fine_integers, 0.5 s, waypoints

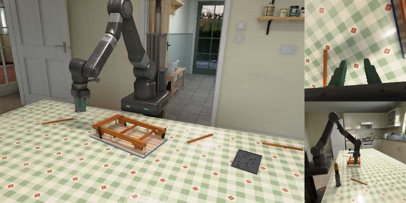R 502 -174 112, -15 -15 -98, 44 88 -20, 36. Base. Camera 1382 530 504, -89 -32 -31, -35 94 3
50222,-17439,11170,-7051,-29291,2749,3551,0,0,0

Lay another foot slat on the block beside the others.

49853,-34317,5212,-10469,-29568,7,3551,-2,-4,-1
